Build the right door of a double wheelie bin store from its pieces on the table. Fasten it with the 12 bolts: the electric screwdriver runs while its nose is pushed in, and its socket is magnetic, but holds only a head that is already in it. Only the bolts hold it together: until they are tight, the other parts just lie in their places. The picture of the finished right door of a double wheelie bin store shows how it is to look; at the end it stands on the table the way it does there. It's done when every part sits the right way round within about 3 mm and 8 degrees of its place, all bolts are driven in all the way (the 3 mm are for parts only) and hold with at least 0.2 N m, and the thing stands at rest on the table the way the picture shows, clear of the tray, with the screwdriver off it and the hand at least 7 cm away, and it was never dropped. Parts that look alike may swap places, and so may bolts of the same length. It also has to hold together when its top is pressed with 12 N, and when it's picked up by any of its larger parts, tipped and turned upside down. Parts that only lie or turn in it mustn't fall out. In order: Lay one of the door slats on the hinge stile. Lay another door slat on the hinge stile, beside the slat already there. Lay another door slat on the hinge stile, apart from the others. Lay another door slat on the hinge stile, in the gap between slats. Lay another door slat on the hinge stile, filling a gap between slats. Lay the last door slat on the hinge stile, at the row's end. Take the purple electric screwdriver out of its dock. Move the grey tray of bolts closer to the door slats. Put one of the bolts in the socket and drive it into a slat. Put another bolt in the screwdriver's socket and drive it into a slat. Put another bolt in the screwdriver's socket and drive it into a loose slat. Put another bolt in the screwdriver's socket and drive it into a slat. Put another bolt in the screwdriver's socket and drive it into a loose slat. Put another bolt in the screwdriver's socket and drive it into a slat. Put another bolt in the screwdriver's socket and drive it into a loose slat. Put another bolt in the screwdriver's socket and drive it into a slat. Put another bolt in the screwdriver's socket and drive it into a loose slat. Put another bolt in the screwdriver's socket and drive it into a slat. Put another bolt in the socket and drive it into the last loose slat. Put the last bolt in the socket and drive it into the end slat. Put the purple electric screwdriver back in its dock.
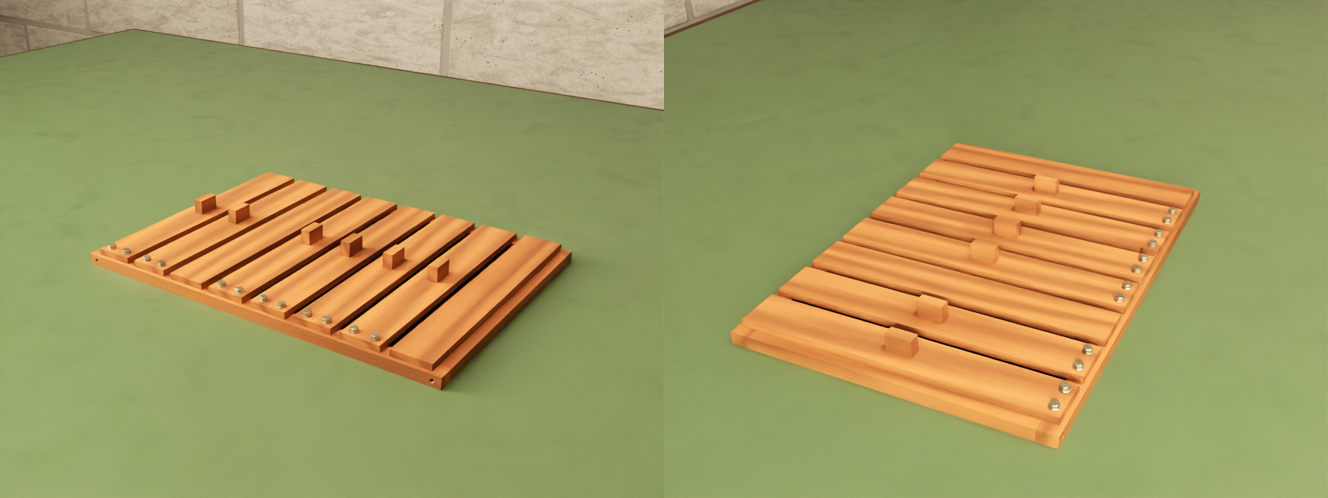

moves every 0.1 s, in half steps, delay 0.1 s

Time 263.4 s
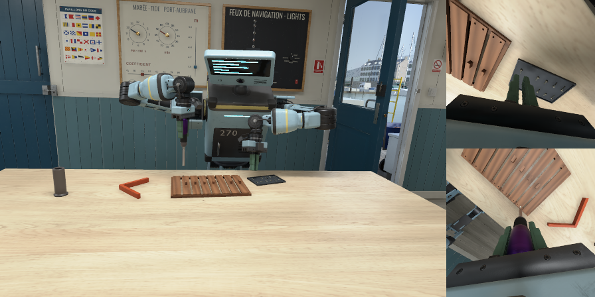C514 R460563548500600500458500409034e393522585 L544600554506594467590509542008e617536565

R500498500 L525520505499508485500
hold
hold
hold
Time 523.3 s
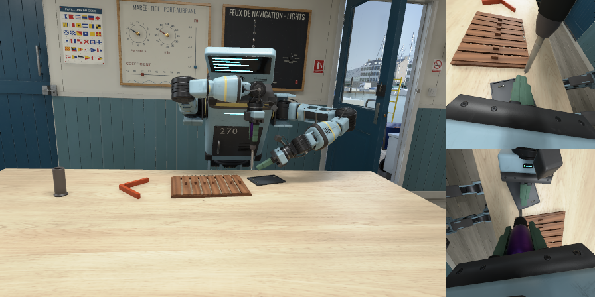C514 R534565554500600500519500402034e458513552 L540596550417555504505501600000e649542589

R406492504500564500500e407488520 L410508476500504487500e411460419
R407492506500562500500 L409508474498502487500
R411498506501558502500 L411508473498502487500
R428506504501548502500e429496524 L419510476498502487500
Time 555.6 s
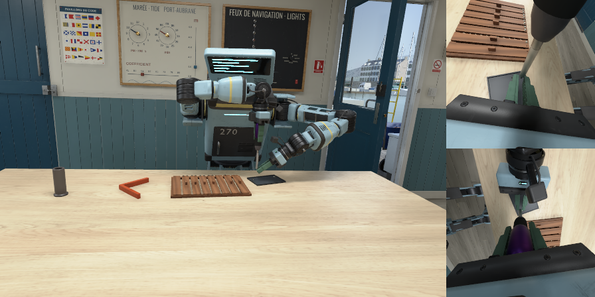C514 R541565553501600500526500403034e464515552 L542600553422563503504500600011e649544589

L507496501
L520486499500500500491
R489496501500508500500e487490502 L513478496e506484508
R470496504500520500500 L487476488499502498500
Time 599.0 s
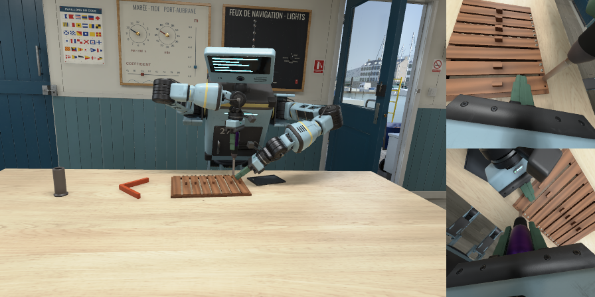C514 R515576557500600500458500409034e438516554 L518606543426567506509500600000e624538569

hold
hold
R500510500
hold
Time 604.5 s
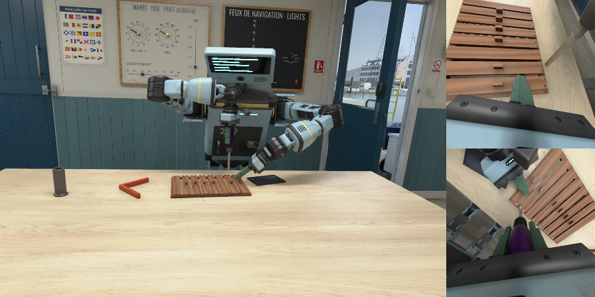C514 R506569556500600500458500409034e427514559 L518604543426567506509500600000e624535569

R431482496 L519478511467518474500
R430482495 L525488510457526463500
R436482494 L530500510454530456500
R448484495e457500530 L532504511454534452500e436404507
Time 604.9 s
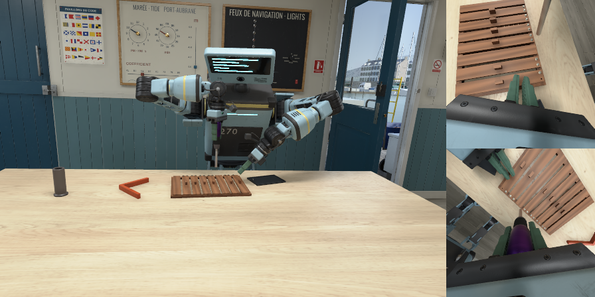C514 R494565555500600500458500409034e417515564 L522600545439579499523519595008e619519569

R464490496 L533504513456538448500e459454503
R483496497 L532502511462540447500e476496492
L530502507466540445500e479516486
L529500508470540445500e462506487
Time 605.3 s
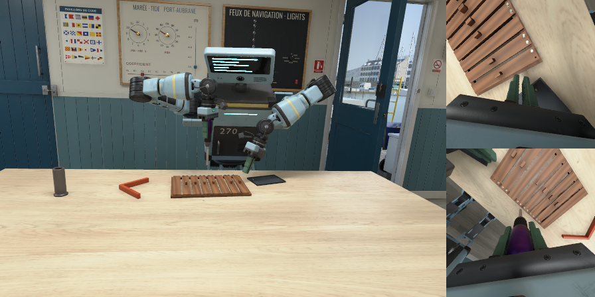C514 R485563554500600500458500409034e410515569 L529601547469593483557533576008e610507569

L530502512476540443500e445494489
L530498512481542440500e435488490
L528504511487536446500
L519512506493522463500
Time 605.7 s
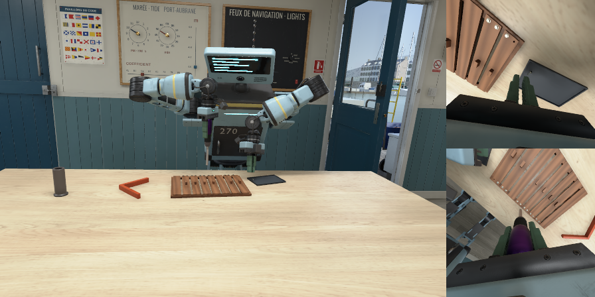C514 R485563554500600500458500409034e410515569 L535601549502595469587514548008e600507567

L511516504497510481500
L504512503
hold
hold
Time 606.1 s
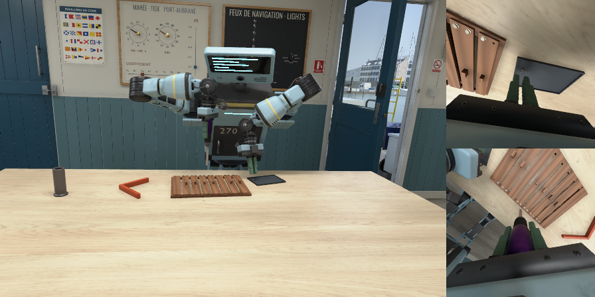C514 R485564554500600500458500409034e410515569 L538603550515593465592500538008e592506566

hold
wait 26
L500500500500502500511
L502500499504512496500
L502500499510526493500
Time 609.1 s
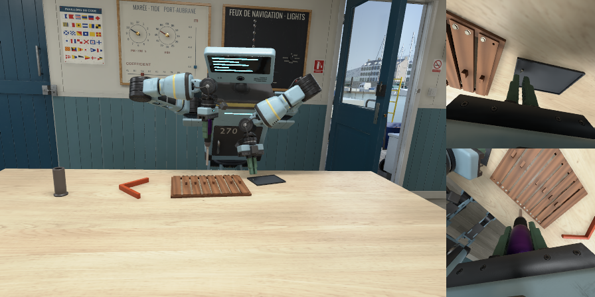C514 R485563554500600500458500409034e410515569 L538603550514593465593499537015e592506566

L502500499515540490500
L502502499519552488500
L500502500519556488500e514500502
L501502502517558489500
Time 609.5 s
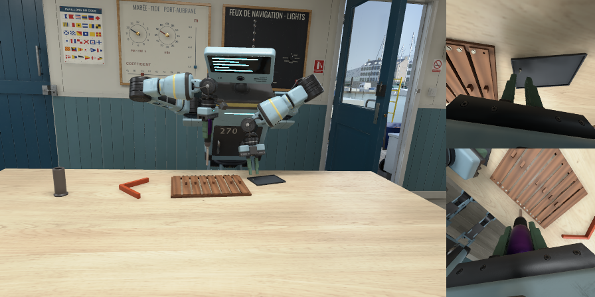C514 R485564554500600500458500409034e410515569 L538604550512595472599489505019e595507566

L503500501518558491500
L500502500518558491500
L500502500516560492500e513508500
R500498500 L500502500517560494500
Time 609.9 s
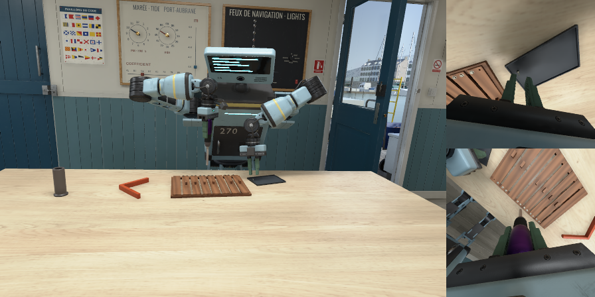C514 R485564554500600500458500409034e410516569 L538604550508598481589485456019e599509566

L502500499516558496500
L503500501516560496500e517512498
L503502501514560497500
L501502502513560500500
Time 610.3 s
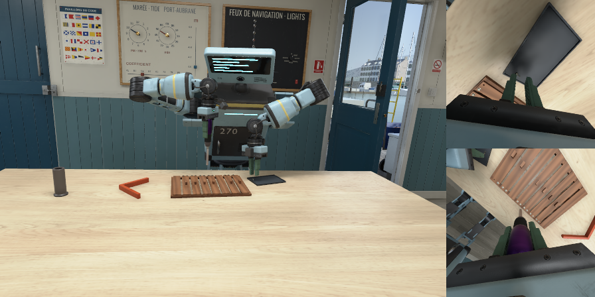C514 R486563554500600500458500409034e410516569 L539604551505599489565489425019e602511566

L503502501513560500500
L502502499512558501500e515516499
L500502500511548504500
L500500500508536503500
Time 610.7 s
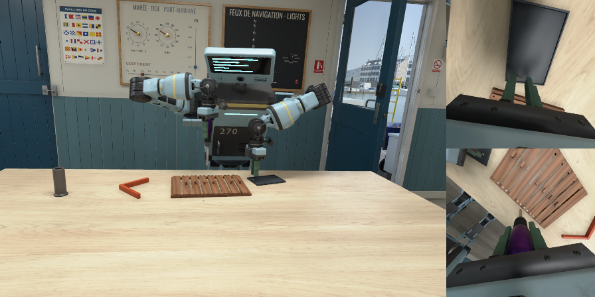C514 R485564554500600500458500409034e410516569 L539605551501600497528497404019e606515566

L500500500503520501500
L500500500
hold
L500500500500500500500
hold
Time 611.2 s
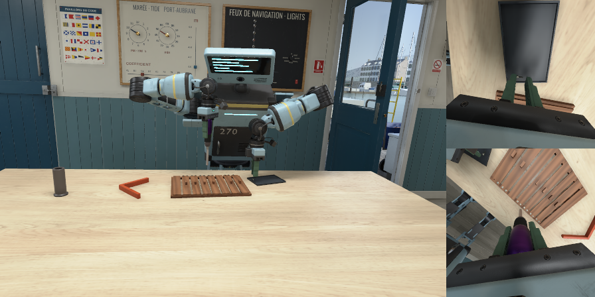C514 R485563554500600500458500409034e410516569 L539605551500600500515500401019e607517565

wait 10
L500502500
L500508500
L498516501
L498522501
L501522502
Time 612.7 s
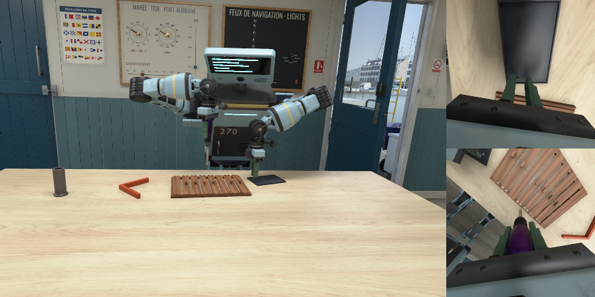C514 R485563554500600500458500409034e410516569 L539606551500600500515500401019e607518565

L500516500
L500510500e495500498
hold
hold
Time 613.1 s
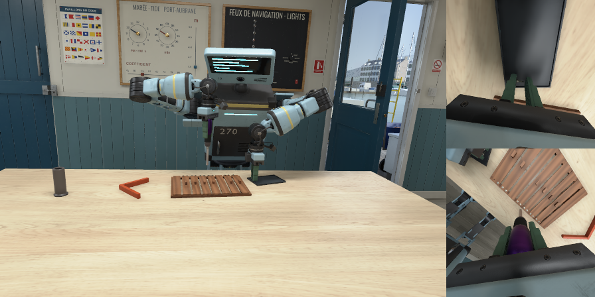C514 R485563554500600500458500409034e410515569 L539610551500600500515500401019e606519564

hold
L500500500500500500481
hold
hold
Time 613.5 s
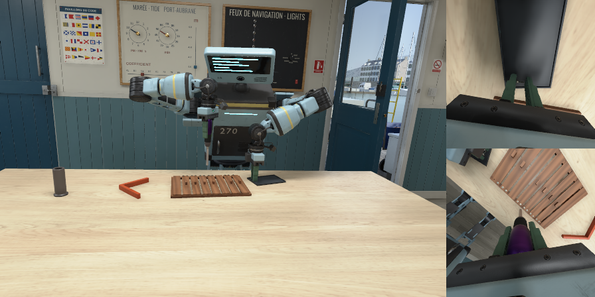C514 R485563554500600500458500409034e410516569 L539610551500600500515500401015e606519564

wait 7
L500498500
L500492500
L503490501
L508496503
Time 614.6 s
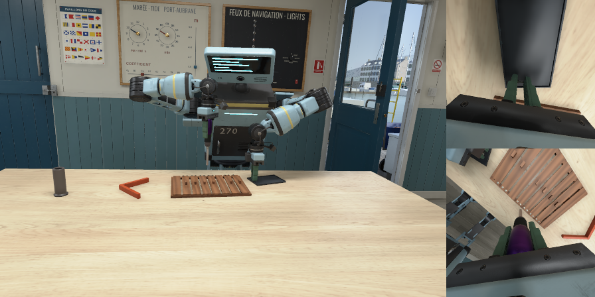C514 R485563554500600500458500409034e410516569 L539609551500600500515500401014e607519564

L511504504
L506508504
L503508501
hold
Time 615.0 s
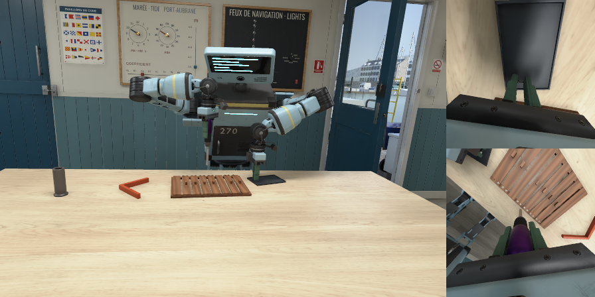C514 R486563554500600500458500409034e410516569 L540610552500600500515500401014e608519565

L500500500500500500514
L500500500500500500505
hold
hold
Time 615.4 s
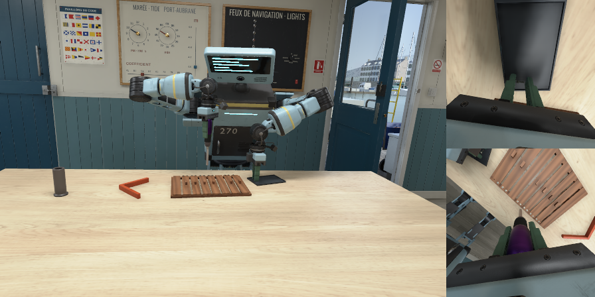C514 R485563554500600500458500409034e410516569 L540610551500600500515500401019e608519565

L500496500
L499486503
L501478502
L500476500
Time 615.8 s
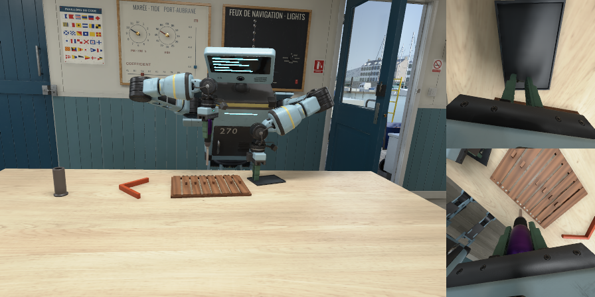C514 R485563554500600500458500409034e410516569 L540609552500600500515500401019e608519565

L499482498
L500490500
hold
L500500500
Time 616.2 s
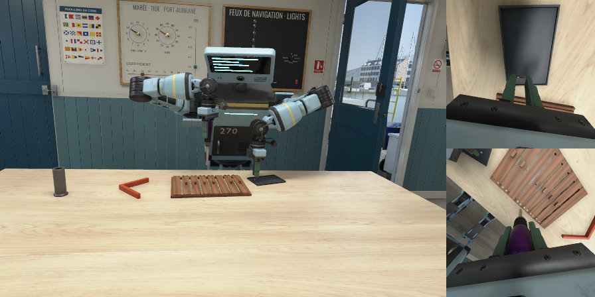C514 R485563554500600500458500409034e410516569 L540605552500600500515500401019e609517566

hold
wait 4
L500500500498494501490
L500498500496478500500e495486503
L500496500491460500500
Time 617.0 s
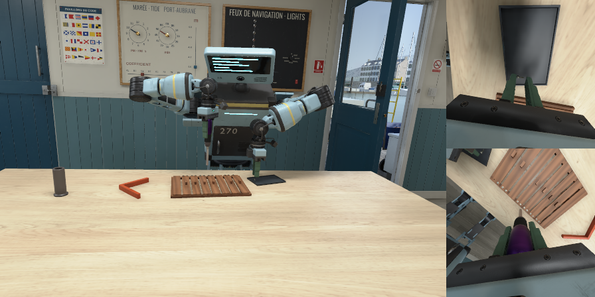C514 R485563554500600500458500409034e410516569 L540605551500600499517499401018e609517566

L498494501487444500500
L500494500483434502500
L499494498482428504500e485474505
L497494499481428507500
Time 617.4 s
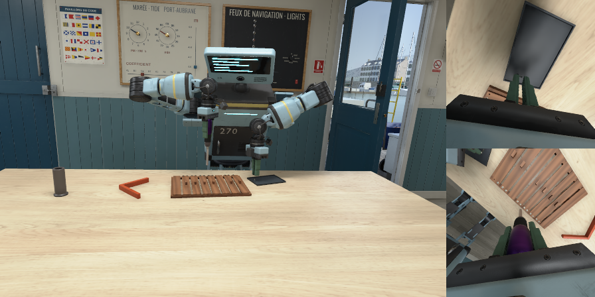C514 R485563554500600500458500409034e410516569 L540604551502599489558490419008e606511567

L497492499480428510500
L500494500481428512500
L501494497480428514500e486486503
L499494498479430515500
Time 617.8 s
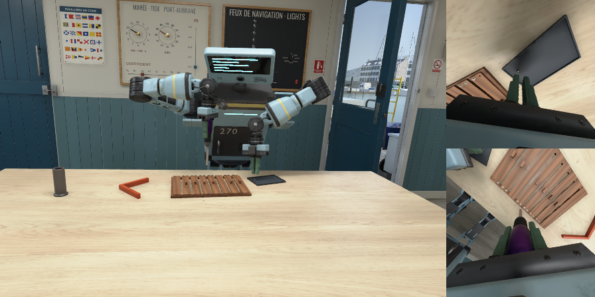C514 R485563554500600500458500409034e410516569 L540603551503597477589487456008e604509567

L497492499479430517500
L498496501482438518500
L499506503487458515500
L500512504493478508500
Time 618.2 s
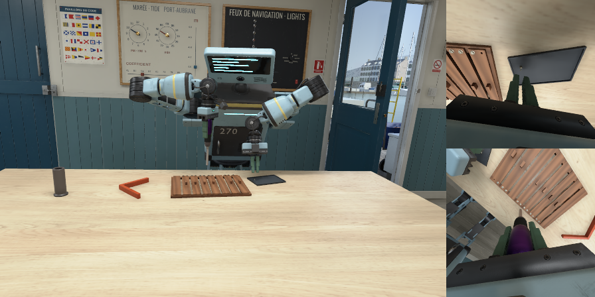C514 R485563554500600500458500409034e410516569 L539602550506593465600497509008e601508567

hold
L500502500
hold
hold
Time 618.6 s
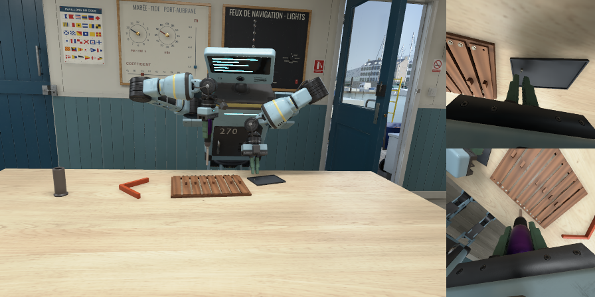C514 R485563554500600500458500409034e410516569 L539603551506593463599500515008e601509566

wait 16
L502508499e496500500
L502516495
L501522493500502500500
L502524490
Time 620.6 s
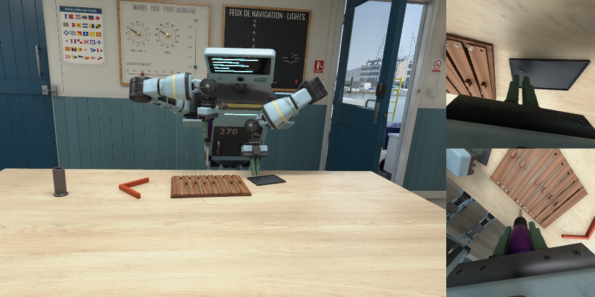C514 R485564554500600500458500409034e410516569 L540605550506593463599500515008e600510566

L503522492
L502516495
L499510498
hold
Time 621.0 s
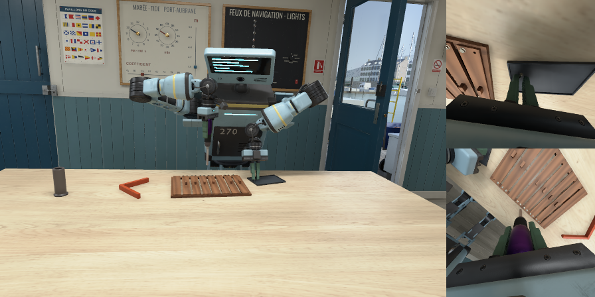C514 R485563554500600500458500409034e410516569 L540609549506593463599500514008e600513565

hold
L500504500500500500492
hold
hold
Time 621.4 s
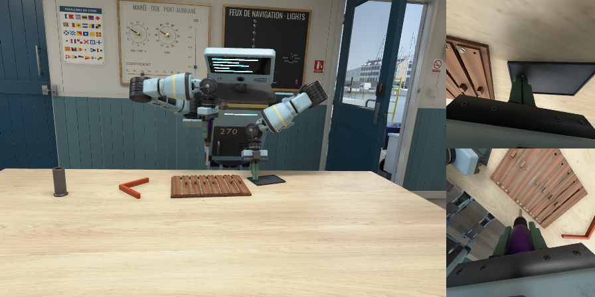C514 R485563554500600500458500409034e410516569 L540609548506593463599500514002e600513565

L500504500
hold
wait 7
R511498499500494500500 L501496502
R524498499500486500500 L501486506
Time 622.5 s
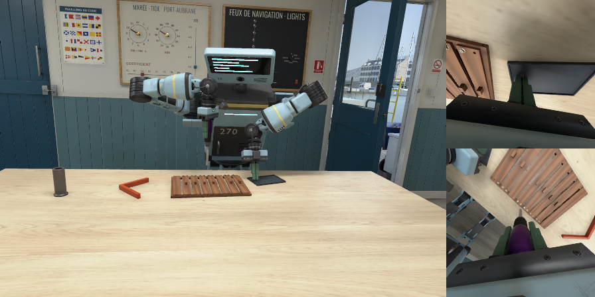C514 R486563554500600500458500409034e411516568 L540609548506593463599500514002e600513565

R543496501500478500500 L499474507503494510500e521482510
R555492504500470500500 L498468510504484522500
R562490503500464500500 L499470507510472538500
R564492504500464500500 L499478507518462549500
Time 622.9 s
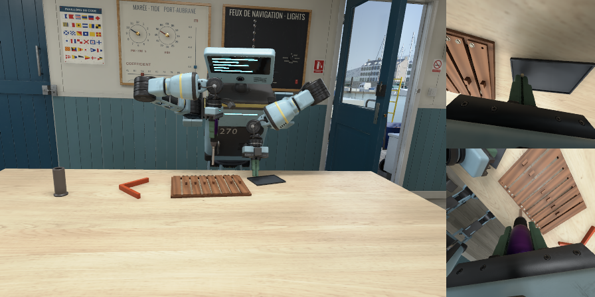C514 R495562555500600500476500403034e421514562 L540604550498594465597510522002e609512567

R564492504500464500500e561488474 L500482504524454557500e605536530
R564490504500464500500 L502482504529454557500
R564490502499464498500 L505484502532456555500
R565492501499464498500 L510490502538456553500
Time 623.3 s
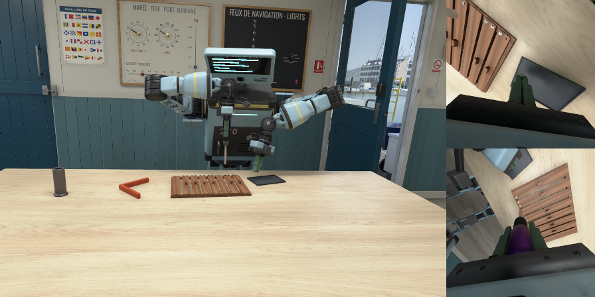C514 R509561555500600500503500400034e434513557 L540599551469593478574538556002e630521575

R564494499500464500500e563494482 L513496503543456550500
R563492500500464500500 L515500504546460547500
R564492502499466498500 L515502504549462545500
R564492504499466498500 L515504504555464542500
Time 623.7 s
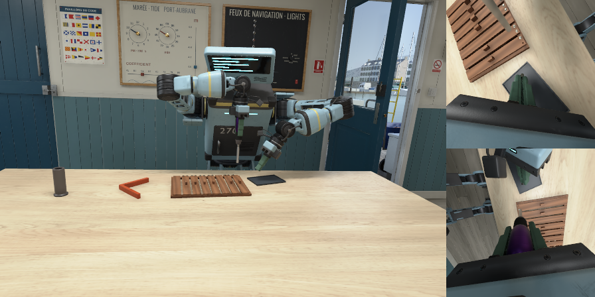C514 R521560555500600500526500403034e444512554 L542598551445583490542537583002e642529582

R564490502500464500500 L515502504558468540500
R564490502500464500500e564496497 L516502505562470538500
R556500501500470500500 L508504507556476532500
R547512501499476498500 L495506507548484525500
